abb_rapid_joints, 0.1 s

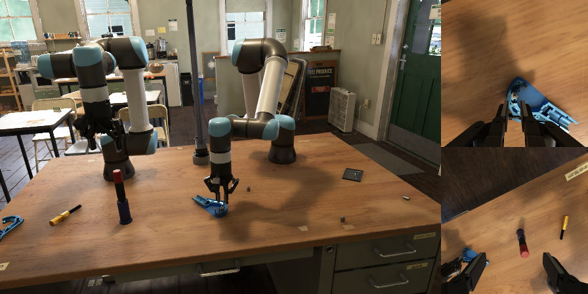R joints -5 -1 94 92 90 20, 553 -330 331, 1 0 -100, -42 -91 -1, 85. L joints 28 22 107 129 90 8, 494 37 73, 1 -1 -100, -34 -94 1, 19. Camera 1472 -83 659, -92 12 -37, 14 99 -4
T_ROB_R: MoveAbsJ [-5.1,-1.2,93.7,92.5,89.8,19.8], vmax, fine, tool0;
T_ROB_R: g_MoveTo 85.2;
T_ROB_L: MoveAbsJ [28.0,21.6,107.2,128.8,89.7,8.3], vmax, fine, tool0;
T_ROB_L: g_MoveTo 19.1;

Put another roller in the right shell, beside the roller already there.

T_ROB_L: MoveAbsJ [28.0,20.1,106.0,126.1,89.7,8.2], vmax, fine, tool0;
